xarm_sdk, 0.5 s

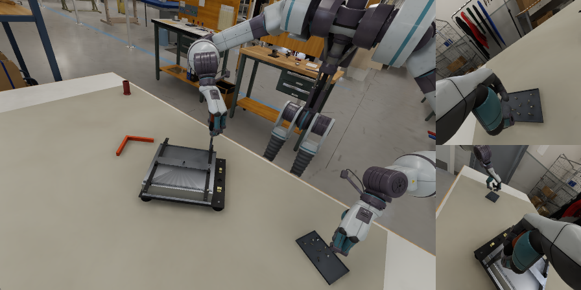R 490 -226 195, 0 0 -100, 50 87 0, 22, tips 21 34 153, 33 76 154, 9 76 154. L 526 332 55, 11 0 -99, -99 -2 -11, 2, tips 24 -42 133, 27 -75 135, 9 -55 92. Base. Camera 1074 167 652, -68 -42 -60, -61 78 15
right.set_servo_cartesian([490.4, -226.3, 194.5, -179.8, -0.1, 149.9])
right.set_gripper_position(158)
right.move_thumb(20.9, 33.8, 153.0)
right.move_index(32.9, 76.2, 153.7)
right.move_middle(8.8, 76.5, 154.2)
left.set_servo_cartesian([526.2, 332.1, 55.1, -173.5, 0.1, -89.1])
left.set_gripper_position(14)
left.move_thumb(23.6, -42.3, 133.1)
left.move_index(26.9, -74.7, 135.2)
left.move_middle(8.7, -54.5, 92.4)
base.move(0.0, 0.0, 0.0)

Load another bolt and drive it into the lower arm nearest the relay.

right.set_servo_cartesian([488.3, -225.6, 194.5, -179.8, 0.0, 149.9])
right.set_gripper_position(51)
right.move_thumb(23.6, 59.1, 145.1)
right.move_index(31.6, 64.6, 149.8)
right.move_middle(8.8, 65.7, 150.2)
left.set_servo_cartesian([526.4, 332.0, 55.2, -173.5, 0.1, -89.1])
left.set_gripper_position(13)
left.move_thumb(23.6, -42.4, 133.1)
left.move_index(26.7, -74.5, 135.2)
left.move_middle(8.7, -54.6, 92.1)
base.move(0.1, -0.2, 0.0)
